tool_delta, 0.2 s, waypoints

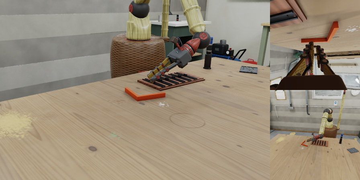R 86 316 1116, -77 55 -33, 39 0 -92, 6. Base. Camera 389, 0 32 95, 100 -2 0

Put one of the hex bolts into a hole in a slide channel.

R506467495501525500501 B500500500
